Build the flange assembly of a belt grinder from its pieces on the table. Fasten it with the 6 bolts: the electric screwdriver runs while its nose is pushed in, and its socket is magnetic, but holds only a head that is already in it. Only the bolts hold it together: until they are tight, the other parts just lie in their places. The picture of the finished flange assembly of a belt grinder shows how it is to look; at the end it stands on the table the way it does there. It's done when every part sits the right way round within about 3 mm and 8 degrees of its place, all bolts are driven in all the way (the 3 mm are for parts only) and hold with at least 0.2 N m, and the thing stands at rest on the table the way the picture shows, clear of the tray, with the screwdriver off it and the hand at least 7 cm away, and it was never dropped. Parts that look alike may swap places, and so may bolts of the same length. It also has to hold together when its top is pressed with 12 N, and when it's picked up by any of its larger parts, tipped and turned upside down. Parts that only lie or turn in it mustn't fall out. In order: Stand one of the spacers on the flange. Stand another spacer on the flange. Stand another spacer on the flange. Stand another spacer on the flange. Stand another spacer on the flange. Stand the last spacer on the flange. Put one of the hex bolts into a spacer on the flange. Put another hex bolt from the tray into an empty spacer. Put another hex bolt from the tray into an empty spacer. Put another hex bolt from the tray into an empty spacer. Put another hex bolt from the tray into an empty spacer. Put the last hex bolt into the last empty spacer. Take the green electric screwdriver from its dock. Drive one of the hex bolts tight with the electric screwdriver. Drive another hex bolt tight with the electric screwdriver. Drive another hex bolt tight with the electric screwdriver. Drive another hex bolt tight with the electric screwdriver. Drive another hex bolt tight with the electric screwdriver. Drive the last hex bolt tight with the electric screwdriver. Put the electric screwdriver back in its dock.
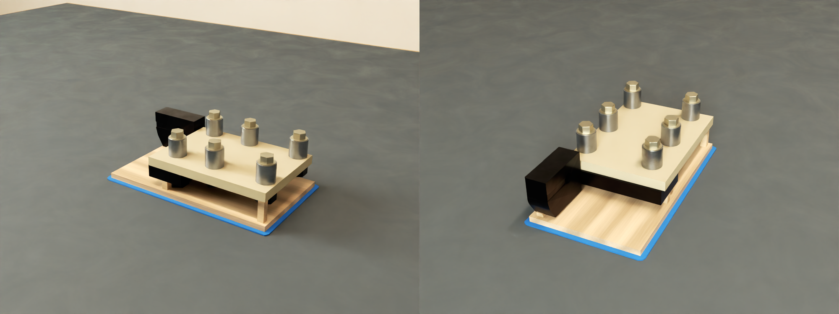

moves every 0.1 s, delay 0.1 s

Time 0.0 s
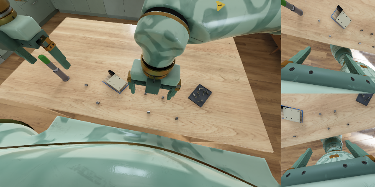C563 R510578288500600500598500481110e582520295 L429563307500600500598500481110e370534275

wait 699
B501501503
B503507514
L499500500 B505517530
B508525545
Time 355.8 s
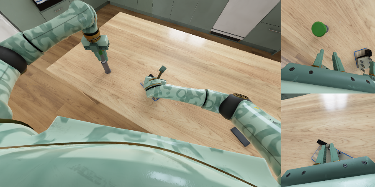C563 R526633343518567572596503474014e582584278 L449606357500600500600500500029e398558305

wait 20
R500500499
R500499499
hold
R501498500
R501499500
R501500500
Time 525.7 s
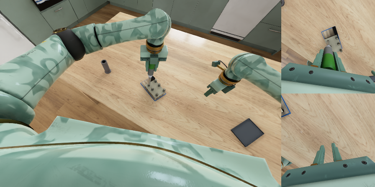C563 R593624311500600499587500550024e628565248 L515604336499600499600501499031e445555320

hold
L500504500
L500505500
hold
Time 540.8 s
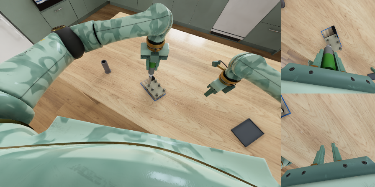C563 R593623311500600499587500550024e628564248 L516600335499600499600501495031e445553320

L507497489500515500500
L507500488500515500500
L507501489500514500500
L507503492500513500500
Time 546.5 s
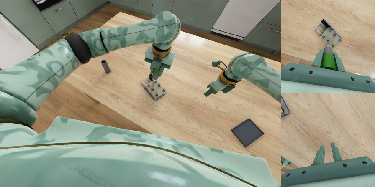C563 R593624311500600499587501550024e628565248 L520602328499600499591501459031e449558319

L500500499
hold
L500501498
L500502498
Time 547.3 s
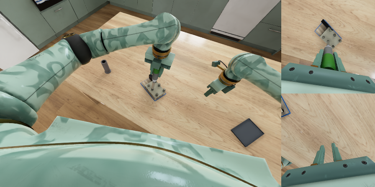C563 R593624311500600499587501550024e628565248 L520603328499600499591501459031e449558318

hold
hold
hold
hold
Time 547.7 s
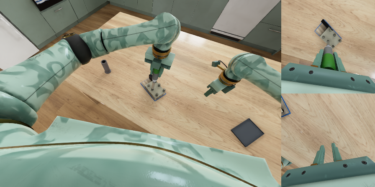C563 R593624311500600499587501550024e628565248 L520603328499600499591501459031e449558319

hold
hold
hold
hold
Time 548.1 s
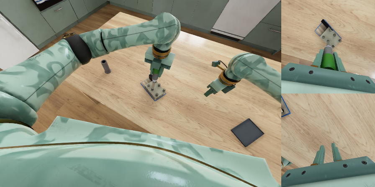C563 R593624311500600499587501550024e628565248 L520603328499600499591501459031e449558319

hold
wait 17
L500499499
hold
hold
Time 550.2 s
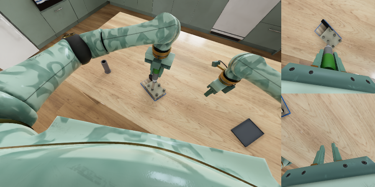C563 R593624311500600499587501550024e628565248 L520603328499600499591501459031e449558319

hold
L499500500
L499501500
L499502500
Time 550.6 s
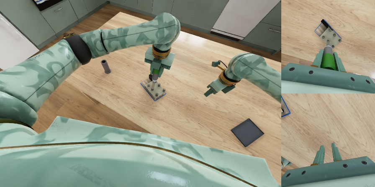C563 R593624311500600499587501550024e628565248 L520603328499600499591500459031e449558319

hold
hold
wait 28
L499500499
L499499499
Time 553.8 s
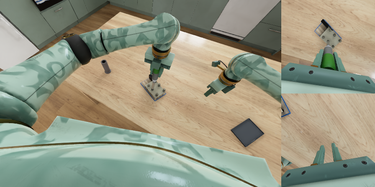C563 R593624311500600499587501550024e628565248 L520603328499600499591500459031e449558319

L500498499
hold
L500499499
L499501500
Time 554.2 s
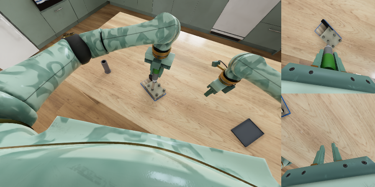C563 R593624311500600499587501550024e628565248 L520603328499600499591501459031e449558319

L500501499
L500501499
hold
hold
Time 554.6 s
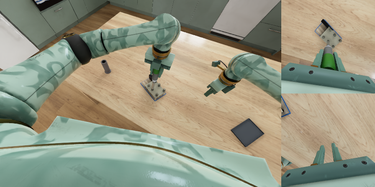C563 R593624311500600499587500550024e628565248 L520603328499600500591501459031e449558319

hold
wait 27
L500502500
hold
L500503500
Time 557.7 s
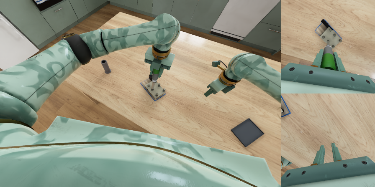C563 R593624311500600499587501550024e628565248 L520603328499600499591501459031e449558319

L500505500
L499505500
L499504500
hold
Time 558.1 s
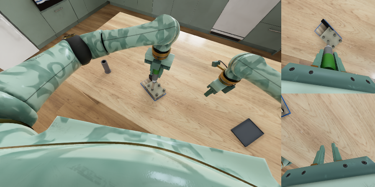C563 R593624311500600499587500550024e628565248 L520604328499600499591501459031e449558319

L500505500
hold
hold
L500505500
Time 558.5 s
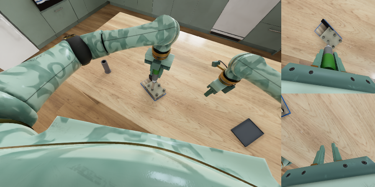C563 R593624311500600499587500550024e628565248 L520604328499600499591501460031e449559319

L500506500
hold
hold
hold
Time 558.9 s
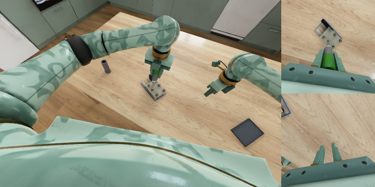C563 R593624311500600499587500550024e628565248 L520605328499600499591501459031e450559319

hold
L499505500
L499505500
L499506500
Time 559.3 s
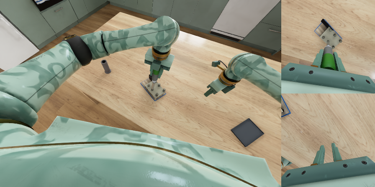C563 R593624311500600499587500550024e628565248 L520605328499600499591501459031e450559318

hold
L500506500
hold
hold
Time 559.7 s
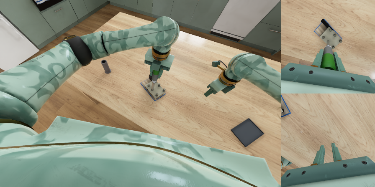C563 R593624311500600499587500550024e628565248 L520605328499600499591501459031e450559318

L500506499
hold
hold
L499506500
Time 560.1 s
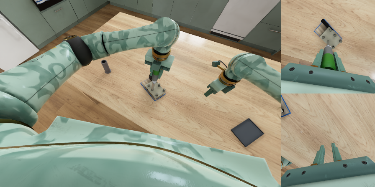C563 R593624311500600499587500550024e628565248 L520605328499600500591501460031e450559318

hold
hold
hold
L500505500
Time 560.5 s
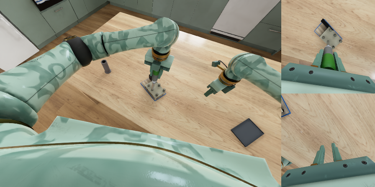C563 R593624311500600499587500550024e628565248 L520606328499600499592501460031e449560318

L500499500
hold
hold
hold
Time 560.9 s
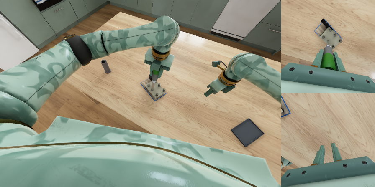C563 R593624311500600499587501550024e628565248 L520605328499600499591501460031e449559318

hold
hold
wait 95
L500501500
L500499500
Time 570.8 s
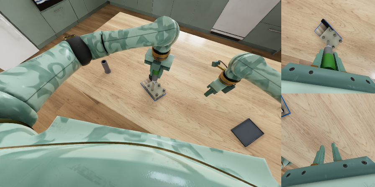C563 R593624311500600499587500550024e628565248 L520605328499600499591501460031e449559318

L500496501
L500491500
L500486498501501500500
L503486492501505500500
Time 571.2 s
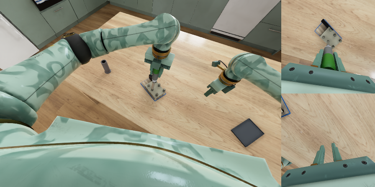C563 R593624311500600499587501550024e628564248 L520603328499600499591501459031e449558318

L507490487500508500500
L511495483500511500500
L512498481500513500500
L509500483500512500500
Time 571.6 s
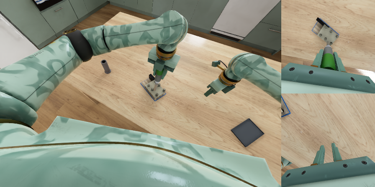C563 R593624311500600499587501550024e628564248 L524600322499600500585501447031e452555319

L506502488500510500500
L504502494499507500500
L502502499e503507497
L501500500500501500500
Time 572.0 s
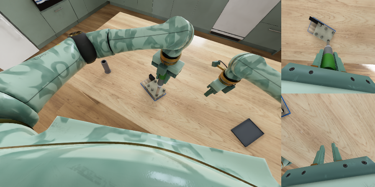C563 R593624311500600499587501550024e628565248 L526601318498600499577501436031e455556318

hold
hold
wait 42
L500500499
L500501500500501500500
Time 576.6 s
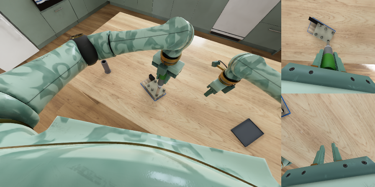C563 R593624311500600499587501550024e628565248 L526601318498600499577501436031e456558318

L500501500
L500501499
L499501499
L499501499
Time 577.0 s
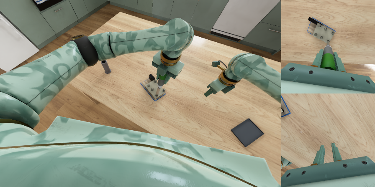C563 R593624311500600499587501550024e628565248 L527602318498600499576501435031e456559317

L500502500
L500499500
hold
hold
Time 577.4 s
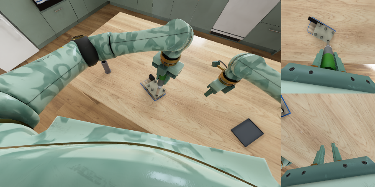C563 R593624311500600499587501550024e628565248 L526602318498600499576501435031e456558318

hold
hold
hold
hold
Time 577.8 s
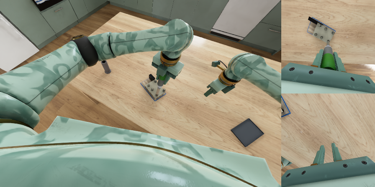C563 R593624311500600499587501550024e628565248 L526602318498600499576501435031e456559317

hold
hold
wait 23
L500498500
L500497500
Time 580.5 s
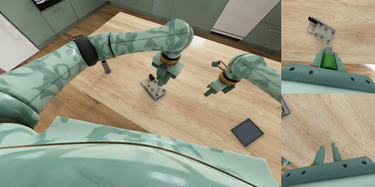C563 R593624311500600499587501550024e628565248 L526602318498600499576501435031e456559317

L500496499
L500495499
L500495499
hold
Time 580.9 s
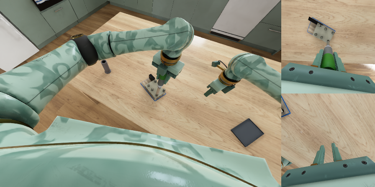C563 R593624311500600499587501550024e628565248 L527601318498600499576501435031e456558318

hold
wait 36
L499500499
L499501498
L500502497500499500500
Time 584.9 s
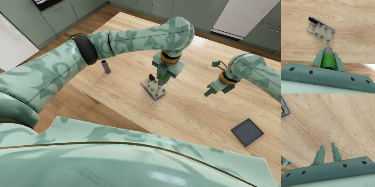C563 R593624311500600499587501550024e628565248 L526601318498600499576501435031e456557318

L500502498
L499501499
L499500499
L500501500
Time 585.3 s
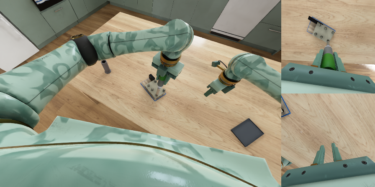C563 R593624311500600499587501550024e628565248 L526602318498600500577501436031e455558318

L501502500
L501502501
L501502501
L501503500500500499500
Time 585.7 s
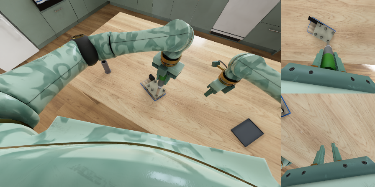C563 R593624311500600499587501550024e628565248 L527602318498600500577501436031e456558318

L500504500
L500504500
hold
L500503500
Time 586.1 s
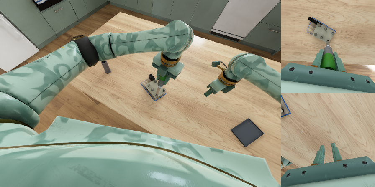C563 R593624311500600499587500550024e628565248 L527603319498600500577501436031e456559318

hold
hold
hold
hold
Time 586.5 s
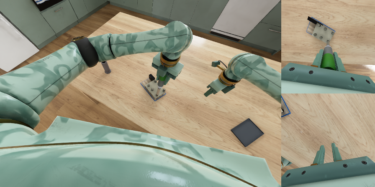C563 R593624311500600499587501550024e628565248 L527603318499600499577500436031e456559317

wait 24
L500502500
L500503500
L500504499
L500505499
hold
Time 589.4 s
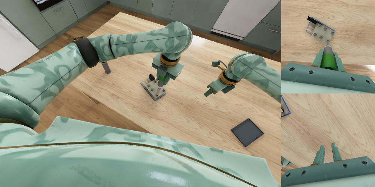C563 R593624311500600499587500550024e628565248 L527604318499600499577501436031e456560317

L500504500
hold
L500504500
hold
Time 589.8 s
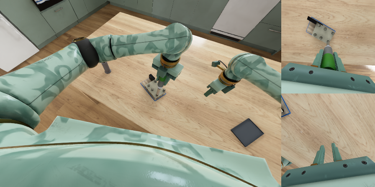C563 R593624311500600499587500550024e628565248 L527604318498600499577501436031e456560317

L500504500
L500504500
L500505500
hold
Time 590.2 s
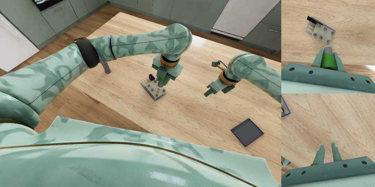C563 R593624311500600499587500550024e628565248 L527605318498600499577501436031e456560317

hold
hold
L500504500
L500504501
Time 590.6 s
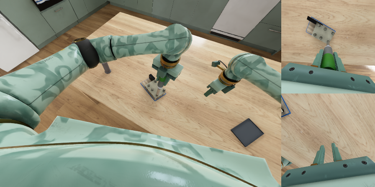C563 R593624311500600499587500550024e628565248 L527605318498600499577501436031e456560317

L500505501
hold
L500505500
L500505500
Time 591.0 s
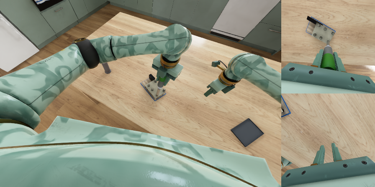C563 R593624311500600499587500550024e628565248 L527605319498600499577501436031e456561317

L500505500
L500505500
L500505500
L500505500
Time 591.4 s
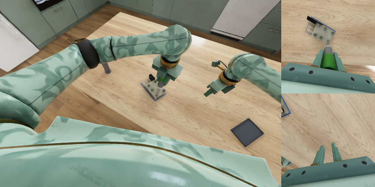C563 R593624311500600499587500550024e628565248 L527606319498600499577501436031e456561317

hold
hold
hold
hold
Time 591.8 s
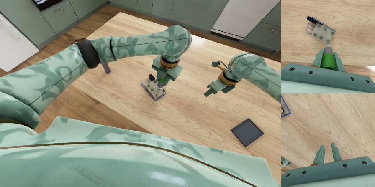C563 R593624311500600499587500550024e628565248 L527606318498600499577501436031e456561317

hold
hold
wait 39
L501502500
L501499500
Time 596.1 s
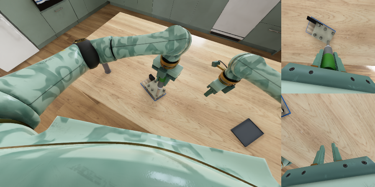C563 R593624311500600499587500550024e628565248 L527606318498600499577501436031e456561317

L501493501
L501488501
L505485503501502499500
L510485505501504499500e510495499
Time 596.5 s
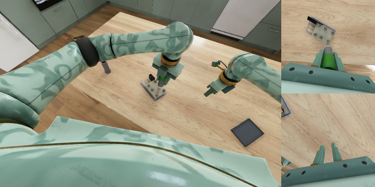C563 R593624311500600499587501550024e628565248 L527603318498600499577501436031e456558317

L515490509500506500500
L520496514500509500500
L519500514501510500500
L515502510501509500500
